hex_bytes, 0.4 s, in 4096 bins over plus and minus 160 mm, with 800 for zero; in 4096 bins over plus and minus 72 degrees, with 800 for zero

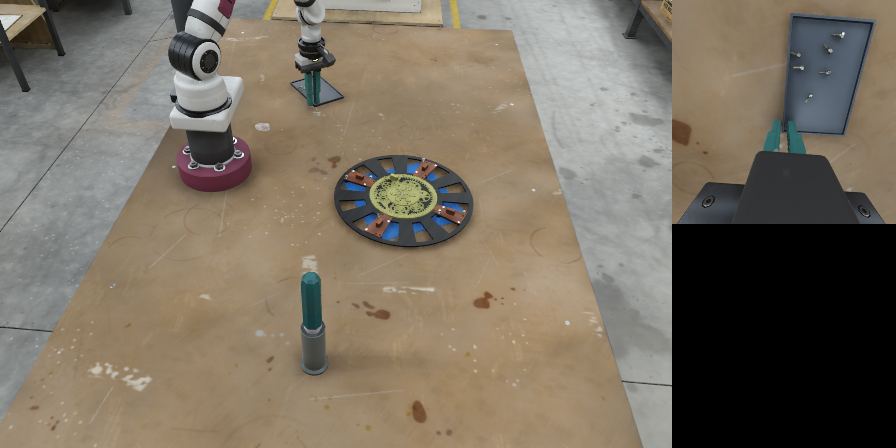R -61 786 1319, 0 100 0, 87 0 49, 9. Camera 1563, 0 69 72, 100 0 0

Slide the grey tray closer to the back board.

8068007B1800800800E0B
